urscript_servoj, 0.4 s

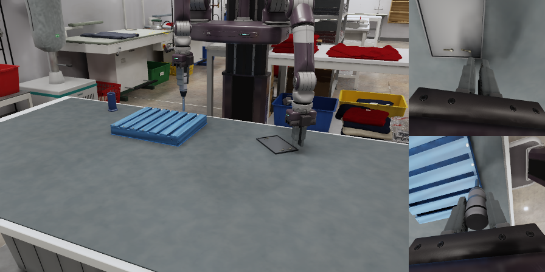R joints -10 17 59 103 -26 2 -49, 307 -150 179, 0 -2 -100, -100 9 0, 33. L joints 26 69 38 50 1 24 8, 448 377 36, 0 0 -100, -56 83 0, 12. Torso joints 852. Base. Camera 1628 515 532, -85 -36 -38, -39 92 0
servoj([-0.1666, 0.2898, 1.0341, 1.7944, -0.4519, 0.0300, -0.8611]) # right
rq_move(165) # right
servoj([0.4514, 1.1998, 0.6548, 0.8772, 0.0114, 0.4116, 0.1351]) # left
rq_move(223) # left
set_torso([0.852])
set_base([0.000, 0.000, 0.0000])

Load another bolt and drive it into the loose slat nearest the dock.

servoj([-0.1651, 0.2942, 1.0415, 1.7847, -0.4532, 0.0292, -0.8609]) # right
rq_move(255) # right
servoj([0.4426, 1.1776, 0.6661, 0.9035, -0.0089, 0.3958, 0.5845]) # left
set_base([0.000, 0.000, -0.0001])
